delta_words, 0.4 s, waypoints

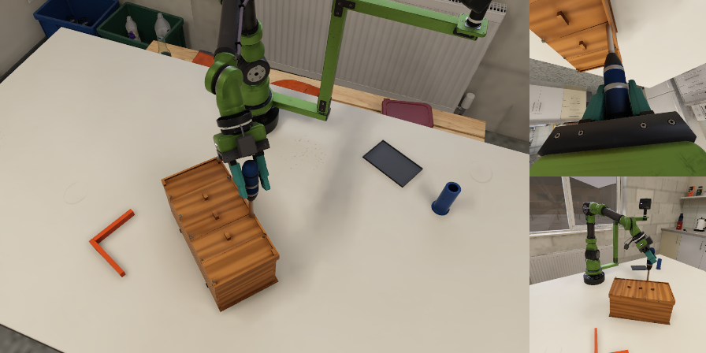R -16 724 486, 25 79 -56, 91 0 41, 38. Camera 1014, 1 82 58, 100 -1 0

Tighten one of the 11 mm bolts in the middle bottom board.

R right 0 tipaway 0 close 10
